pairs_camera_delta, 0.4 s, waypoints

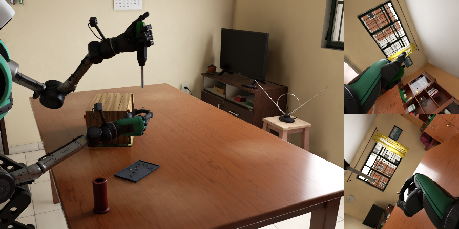R -102 -14 1305, 33 -45 83, 94 12 -31, 0, tips 18 40 106, 19 52 108, 7 45 63, -10 43 56, -22 42 51. L -74 -285 1174, 69 -6 -72, -65 38 -66, 0, tips 66 -95 78, 21 -40 86, 5 -31 74, -11 -32 74, -29 -44 76. Base. Camera 582, 0 -95 -30

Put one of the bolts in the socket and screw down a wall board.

R: position x=+0 y=-1 z=+2 rotation rx=+1.3 ry=-0.4 rz=+1.3 thumb thumb_x=+1 thumb_y=+3 thumb_z=-1 index index_x=+1 index_y=-4 index_z=-2 middle middle_x=+0 middle_y=+0 middle_z=+1 ring ring_x=+0 ring_y=+0 ring_z=+0 little little_x=+0 little_y=+0 little_z=+0 | L: position x=-10 y=+44 z=+9 rotation rx=+0.2 ry=+10.4 rz=+3.7 thumb thumb_x=-3 thumb_y=-1 thumb_z=+1 index index_x=+0 index_y=+0 index_z=-1 middle middle_x=+0 middle_y=-1 middle_z=-5 ring ring_x=+0 ring_y=-1 ring_z=-3 little little_x=+0 little_y=+0 little_z=-1 | base forward=+0 left=+0 turn_left=+0.0
